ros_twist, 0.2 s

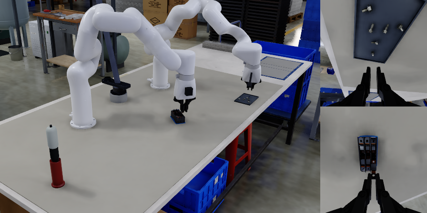R 452 -21 90, -1 0 -100, 60 80 0, 9. L 583 516 71, -10 33 -94, -96 -28 0, 13. Camera 1234 -1352 788, -52 75 -41, 82 58 2

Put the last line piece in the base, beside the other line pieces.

right_twist: {linear: {x: 0.000, y: 0.002, z: -0.025}, angular: {x: 0.00, y: 0.00, z: 0.00}}
right_gripper: {position: 0.000}
left_twist: {linear: {x: 0.000, y: 0.000, z: 0.000}, angular: {x: 0.00, y: 0.00, z: 0.00}}
left_gripper: {position: 0.013}
